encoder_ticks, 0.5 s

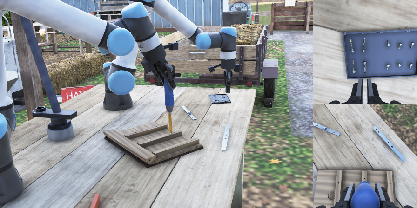R joints 34 6 111 142 82 -18, 447 46 232, 27 34 -90, 80 -60 1, 32. L joints -33 19 111 130 90 -19, 585 605 70, 0 0 -100, -24 97 0, 6. Camera 804 -1100 524, -32 90 -30, 95 32 -5
2438,2114,3315,3661,2983,1847,32,1669,2269,3310,3532,3073,1829,6

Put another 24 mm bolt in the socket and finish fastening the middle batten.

2439,2118,3318,3667,2986,1848,22,1665,2287,3337,3578,3073,1832,8
